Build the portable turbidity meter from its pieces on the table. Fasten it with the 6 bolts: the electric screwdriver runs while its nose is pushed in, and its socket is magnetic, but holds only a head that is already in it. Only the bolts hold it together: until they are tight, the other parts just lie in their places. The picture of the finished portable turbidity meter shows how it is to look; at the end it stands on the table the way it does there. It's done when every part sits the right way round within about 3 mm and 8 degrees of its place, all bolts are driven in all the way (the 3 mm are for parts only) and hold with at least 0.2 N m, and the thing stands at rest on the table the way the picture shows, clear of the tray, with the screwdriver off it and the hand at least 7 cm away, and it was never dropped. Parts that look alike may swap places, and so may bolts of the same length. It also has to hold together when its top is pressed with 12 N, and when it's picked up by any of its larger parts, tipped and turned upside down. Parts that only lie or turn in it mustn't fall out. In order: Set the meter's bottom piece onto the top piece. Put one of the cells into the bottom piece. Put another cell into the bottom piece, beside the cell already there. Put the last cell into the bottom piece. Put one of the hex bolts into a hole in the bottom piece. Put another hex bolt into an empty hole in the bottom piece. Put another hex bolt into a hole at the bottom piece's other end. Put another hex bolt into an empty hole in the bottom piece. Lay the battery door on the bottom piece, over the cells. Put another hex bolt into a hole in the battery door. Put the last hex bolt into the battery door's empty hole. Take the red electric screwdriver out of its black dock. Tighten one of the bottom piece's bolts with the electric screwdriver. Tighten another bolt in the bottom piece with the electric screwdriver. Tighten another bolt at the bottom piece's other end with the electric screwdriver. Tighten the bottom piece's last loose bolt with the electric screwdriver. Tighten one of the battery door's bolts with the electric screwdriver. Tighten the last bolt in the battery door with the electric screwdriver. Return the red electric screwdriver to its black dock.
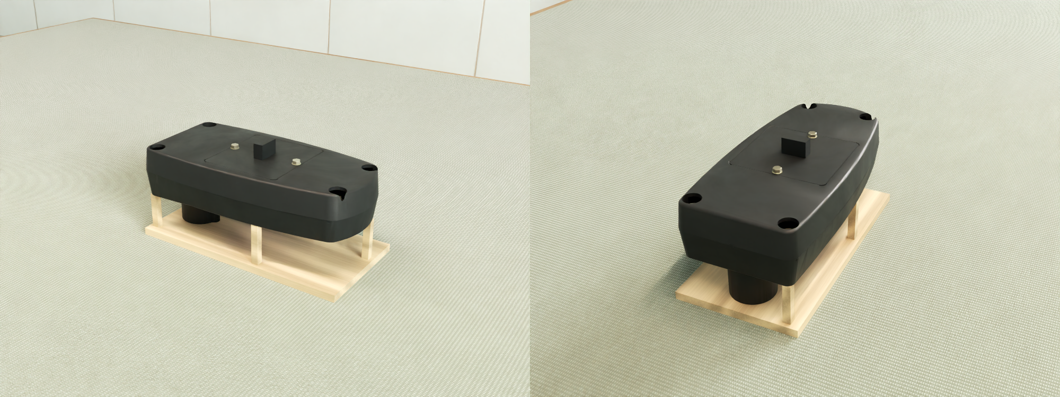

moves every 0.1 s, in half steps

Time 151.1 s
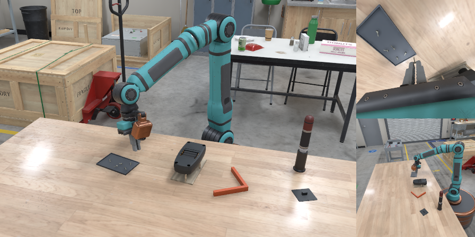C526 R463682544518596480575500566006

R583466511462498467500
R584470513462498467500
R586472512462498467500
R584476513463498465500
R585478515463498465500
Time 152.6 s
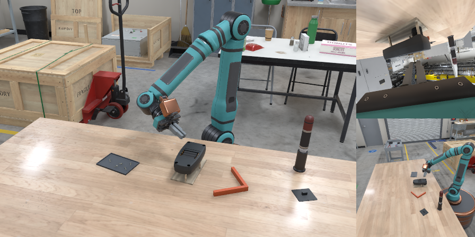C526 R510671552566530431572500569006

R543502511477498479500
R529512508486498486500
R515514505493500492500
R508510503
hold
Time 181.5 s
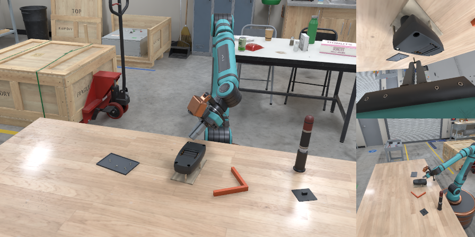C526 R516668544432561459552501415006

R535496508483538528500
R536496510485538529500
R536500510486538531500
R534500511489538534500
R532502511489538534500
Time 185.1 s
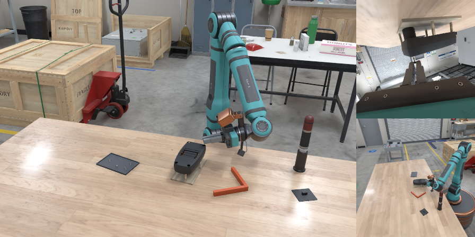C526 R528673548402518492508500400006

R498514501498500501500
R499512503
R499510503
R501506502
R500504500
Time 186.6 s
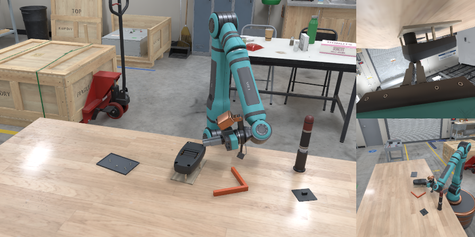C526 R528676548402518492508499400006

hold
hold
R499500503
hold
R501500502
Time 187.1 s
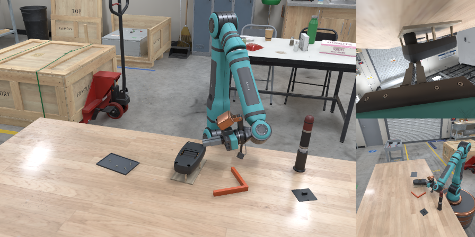C526 R528677548402518492508499400006

hold
hold
hold
hold
R500500500500500500500
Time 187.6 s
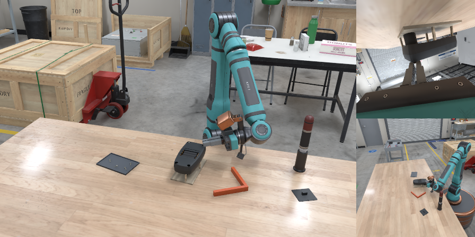C526 R528677548402518492508499400006

hold
hold
hold
hold
hold
R499500503499500498514
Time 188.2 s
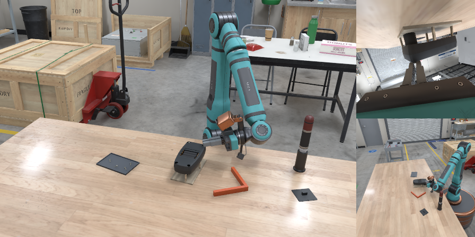C526 R528677548402517492508500400006

R499500503499500498505
hold
hold
R501500502500500500500
hold
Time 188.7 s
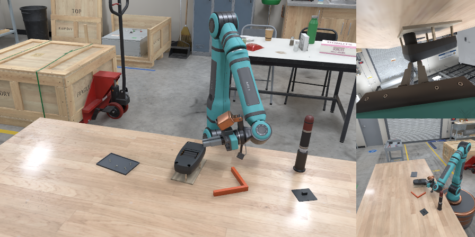C526 R528677548402517492508500400011

hold
hold
hold
hold
hold
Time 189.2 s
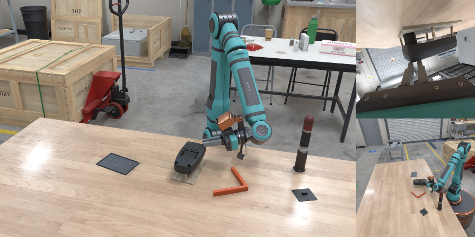C526 R528677548402517492508500400011

hold
hold
hold
hold
hold
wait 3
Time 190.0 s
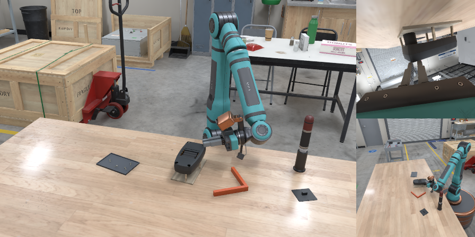C526 R528677548402517492508500400011

hold
hold
hold
hold
hold
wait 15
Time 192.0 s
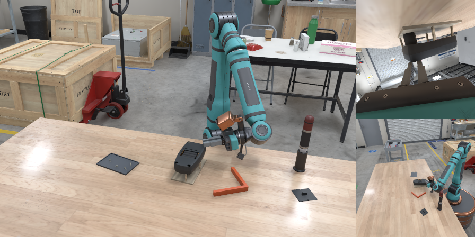C526 R528677548402517492508500400011

hold
hold
hold
hold
hold
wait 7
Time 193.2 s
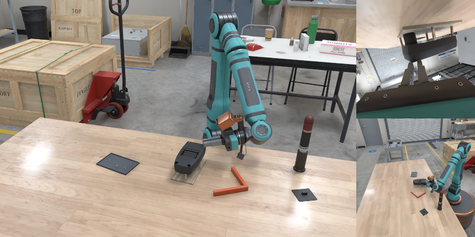C526 R528677548402517492508500400011

hold
hold
hold
hold
hold
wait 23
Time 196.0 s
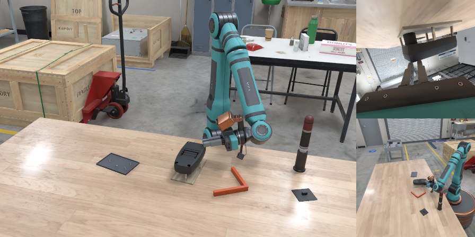C526 R528677548402517492508500400011

hold
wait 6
R499492503
R496474501499502496500
R490460502500504494500
R477458502499510487500
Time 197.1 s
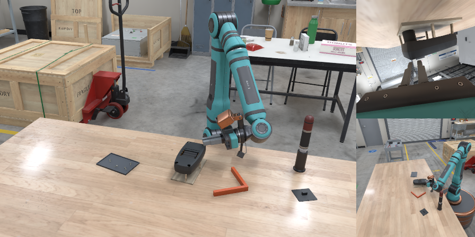C526 R528674548402518493507499400011

R462468502501516480500
R445478502500522472500
R434486500498528467500
R426492498497530463500
R423496495494532462504
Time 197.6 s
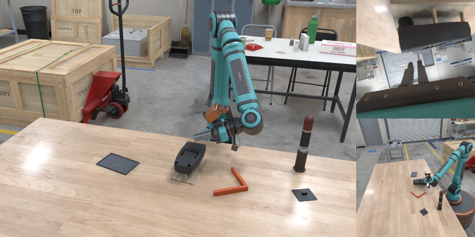C526 R517670547407536507492500400011

R423498495494532462500
R422500493492532462497
R421500494490532463500
R421502494488532464500
R422504493486532463500
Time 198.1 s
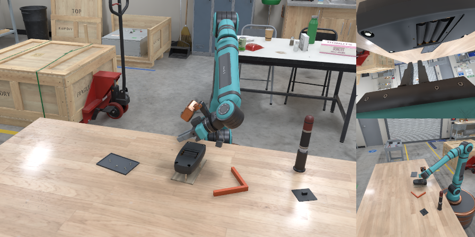C526 R502670546423559524470500405012

R422506493486532463500
R422508491484532463500
R421508489483534466500
R423508489479534467500
R422508487479534467500
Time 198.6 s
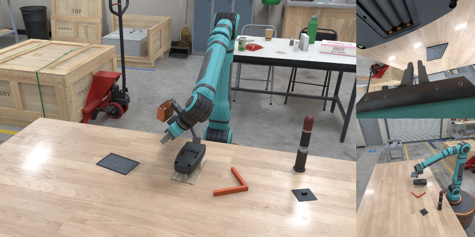C526 R487672544447578532449500414012

R422510487477532468500
R422512487476532471500
R421516485474532471500
R421516485472532472500
R423518482472532472500
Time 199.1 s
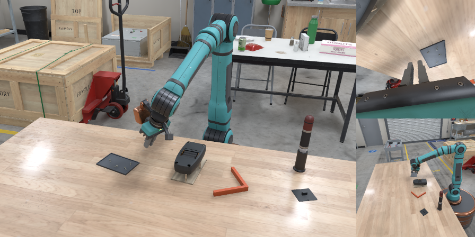C526 R471675540472592527431500427012

R423522484471532475500
R423526482469532475500
R425534484468532478500
R432540483469532480500
R440546484472528483500
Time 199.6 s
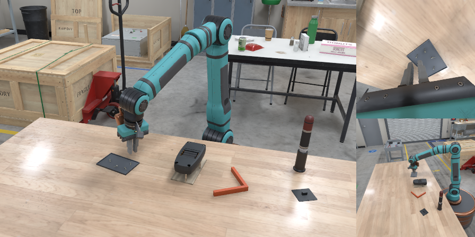C526 R456681537493599511417500444012

R452552486478522487500
R464552490482516492500
R479548495
R490536497493506498500
R498522501
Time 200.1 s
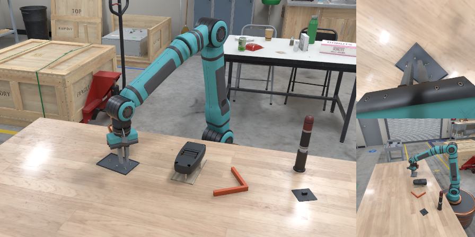C526 R449691535500600501411500454012

hold
hold
hold
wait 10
R502504499500498500500
R504510499500496500500
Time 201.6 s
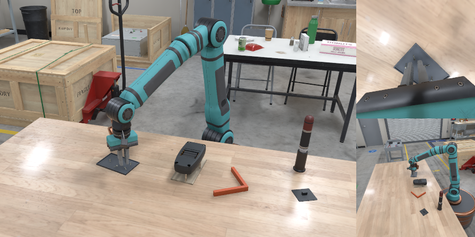C526 R449693535500600500411500454012

R504516499500494500500
R503516501500494500500
R503514501
R501512502
R503508501500498500500
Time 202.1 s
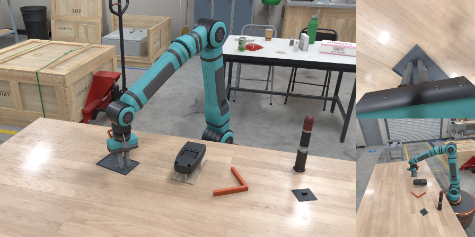C526 R449697535500600500413500451012

hold
R503500501
hold
hold
R503500501500500500488
hold
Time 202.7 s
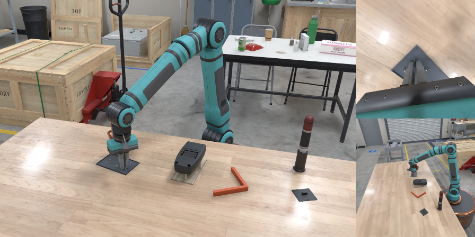C526 R449697535500600500413500451006

hold
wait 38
R503488501
R502468499503498501500
R505450496508496505500
R507442491516494509500
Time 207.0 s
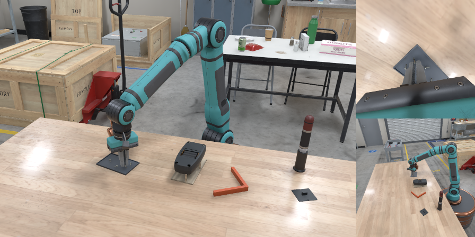C526 R449693534499600502414500450006

R512446487525490514500
R516452481531486518500
R521456477535484523500
R527460475536482527500
R530462471537480529500
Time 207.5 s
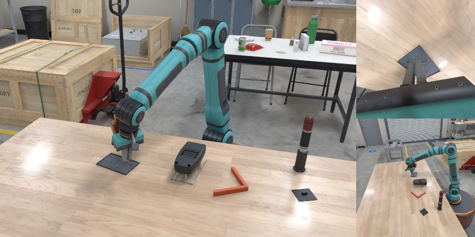C526 R453684530484596522419500442006

R532464473537478529500
R534468472535478530500
R537470473535476530500
R541472472533476530500
R544472470531474531500
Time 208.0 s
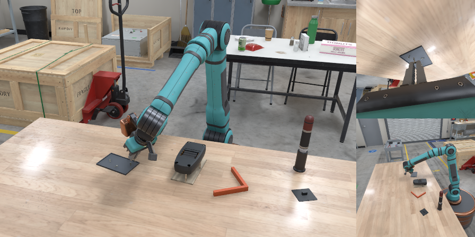C526 R460679524461583539429500429006

R549474471529474532500
R551476472527472532500
R554478473525470533500
R556478472524470534500
R558478473524470534500
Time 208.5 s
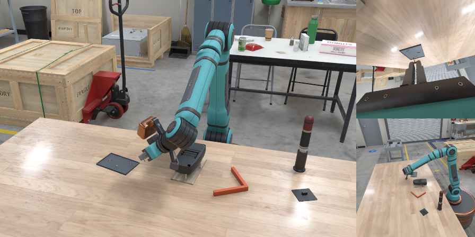C526 R470674519436564543444500417006

R562480472521468533500
R567482472519466533500
R569484474517466532500
R574484476513464534500
R578486479512462532500
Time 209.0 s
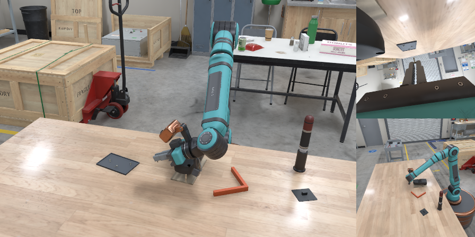C526 R483671513415543532465500406006

R585488481510462531500
R589490485507460529500
R594492488504458528500
R597494495504458526500
R594498500502460521500
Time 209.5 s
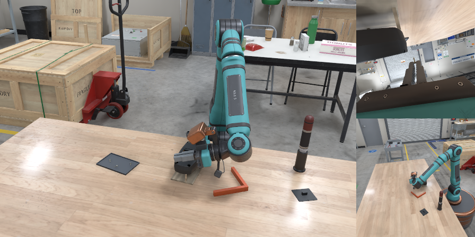C526 R501670511403523508492500400006

R585502508501464515500
R566510511499472509500
R542518510500482504500
R522518507
R508514503500496500500
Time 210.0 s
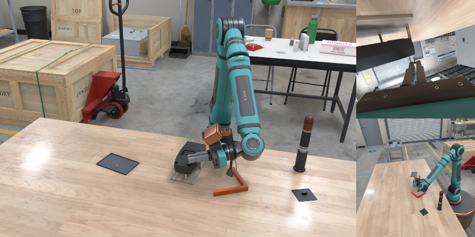C526 R512673512402518493507500400006

hold
hold
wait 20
R499502503
R497508503
R497510503499498503500
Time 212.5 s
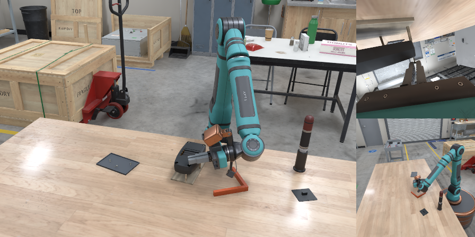C526 R512674512402518493508500400006

R497510503
R499508503
R498506501500500500500
R498504501
hold
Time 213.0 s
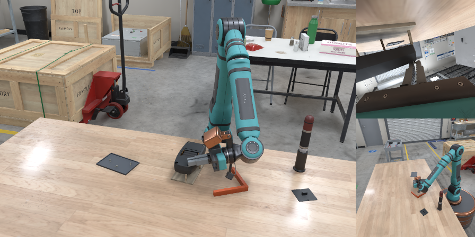C526 R511676512402517492508500400006

hold
hold
R501500502
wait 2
R501498502
hold
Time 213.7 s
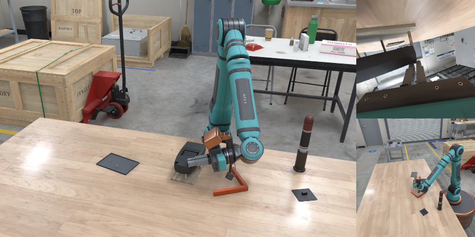C526 R511676512402517492508500400006

R500498504
hold
hold
R499498503
hold
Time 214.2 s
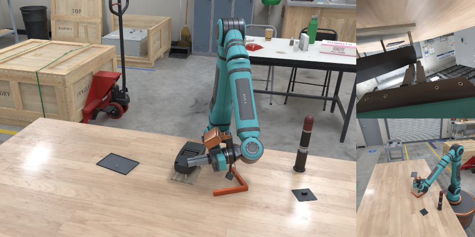C526 R511676512402517492508500400006

hold
hold
hold
hold
hold
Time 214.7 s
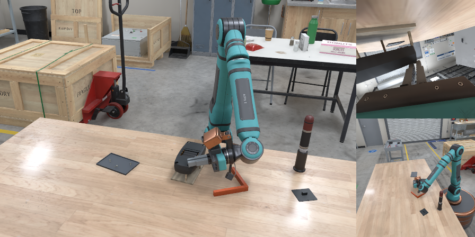C526 R511676512402517492508500400006

hold
hold
hold
hold
hold
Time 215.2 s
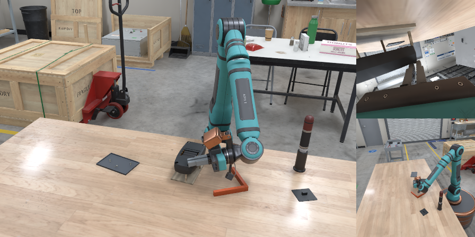C526 R511676512402517492508500400006

hold
hold
R500498500500500500514
R500498500500500500505
hold
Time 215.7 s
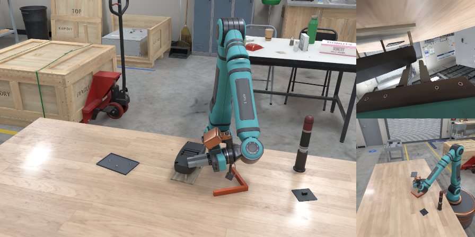C526 R511676512402517492508500400020

R499498503
hold
hold
hold
hold
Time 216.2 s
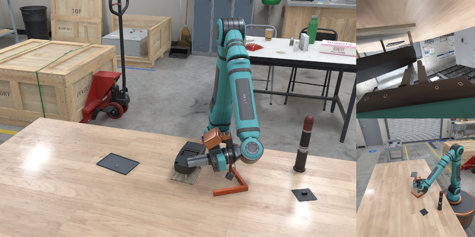C526 R511676512402517492508500400011

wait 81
R499492503
R497474503499502498500
R492458507500504494500
R480456514500510489500
R465464522500518483500
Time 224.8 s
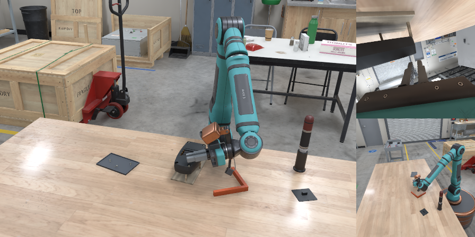C526 R510671513402521495505500400011

R451478529499524475500
R440484534497530469500
R434488540497534465500
R430492542495536465504
R428496542495536464500
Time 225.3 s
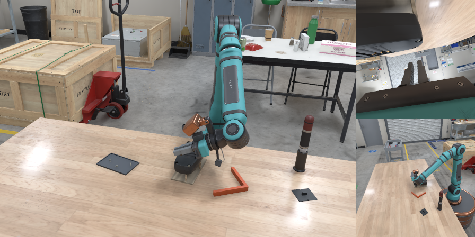C526 R498669520410541514484500401015

R427498545493536464500
R427498543491536465500
R428500542489536466500
R428502540487536466500
R428504540485536467500
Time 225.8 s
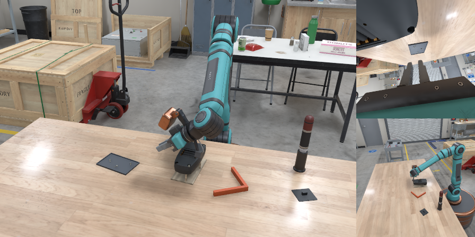C526 R483669528428562531461500408015

R430506542483538468503
R430508540482538469500
R430508540480536469494
R429508538479536472500
R429508538477536473500
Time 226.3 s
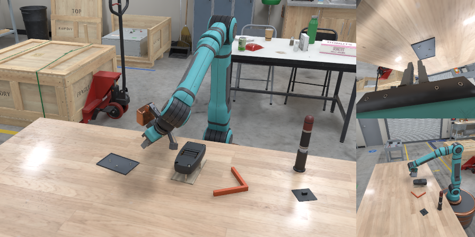C526 R469671535452579537439500421012

R430510535475536473500
R429512533475536473500
R430512531474536476500
R430514531472536477500
R430516531471536479500
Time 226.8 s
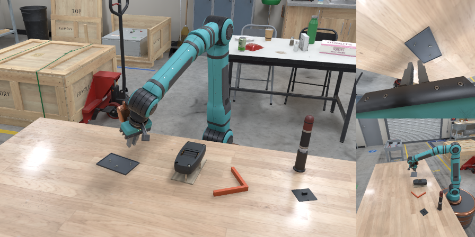C526 R455674541476592531421500439012

R429520532471536479500
R428522530469536482500
R430526529468536484500
R432530528467536487500
R435538527469534486500
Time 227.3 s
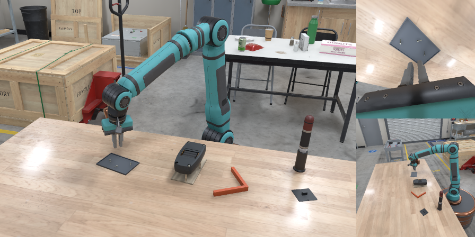C526 R441680547494599514408500460012

R442544522470532490500
R453552516476526492500
R466554513481520494500
R479550508
R489540504
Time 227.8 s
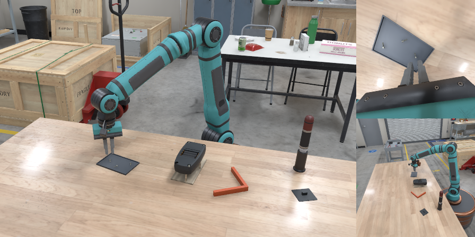C526 R432690549500600501403501474012

R497524503
R501510502498502501500
hold
hold
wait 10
R503502501
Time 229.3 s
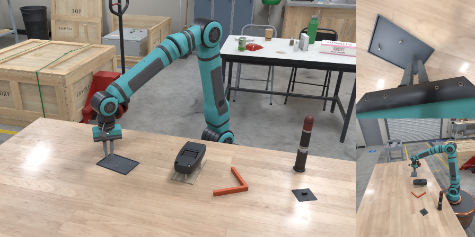C526 R432693549500600500403500475012

R504508499500498500500
R504516499500496500500
R504518499
R502516499
R502512499501498502500
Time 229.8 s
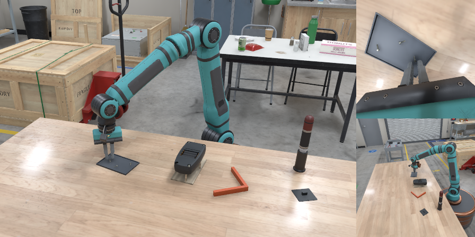C526 R432696549500600500404500473012

R501510502
hold
R503504501
hold
hold
hold
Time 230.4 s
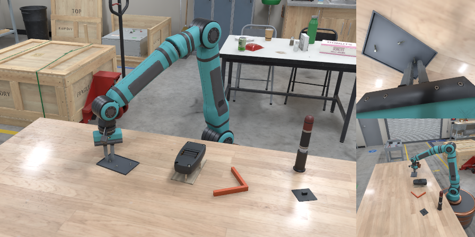C526 R432697549500600500404500473012

R503500501500500500488
hold
hold
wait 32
R500492500
R502472499500496500500
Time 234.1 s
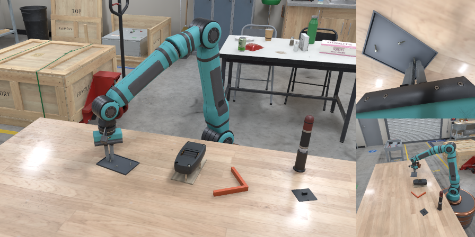C526 R432697549500600500404500473006

R506454498500492500500
R512444498500482500500
R520446497501474502500
R523452493503464501500
R529458491503458501500
